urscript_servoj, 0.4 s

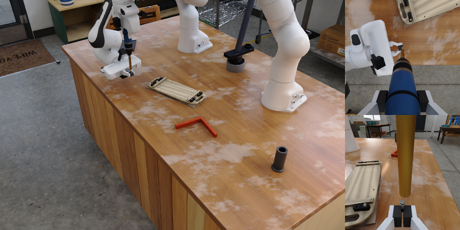R joints 7 42 -4 112 82 88 25, 577 -131 96, -17 98 -14, 99 17 0, 2. L joints 34 31 12 78 -5 73 46, 577 -121 310, -3 0 -100, 0 100 0, 36. Camera 1173 1180 917, -43 -67 -60, -84 55 -2
servoj([0.1169, 0.7349, -0.0621, 1.9592, 1.4374, 1.5280, 0.4447]) # right
rq_move(249) # right
servoj([0.5871, 0.5424, 0.2098, 1.3627, -0.0844, 1.2658, 0.7982]) # left
rq_move(140) # left

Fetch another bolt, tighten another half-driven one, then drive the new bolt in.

servoj([0.1168, 0.7325, -0.0620, 1.9605, 1.4371, 1.5281, 0.4457]) # right
rq_move(255) # right
servoj([0.5870, 0.5412, 0.2096, 1.3978, -0.0851, 1.2316, 0.8015]) # left
rq_move(255) # left
